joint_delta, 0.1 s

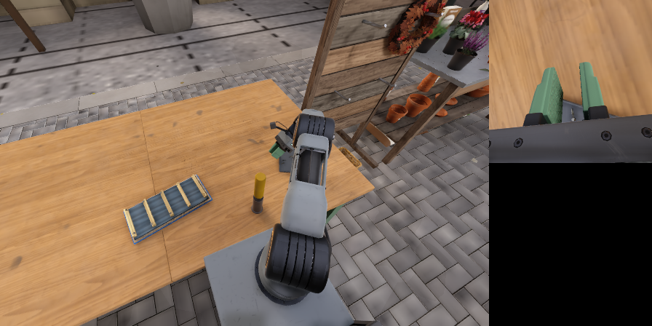R joints 37 71 60 31 87 53, 507 -220 64, -9 72 -68, 96 -12 -26, 22. Torso joints 514. Base. Camera 9 138 774, 56 -23 -79, -38 -92 0

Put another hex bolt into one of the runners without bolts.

R566564403561551434500
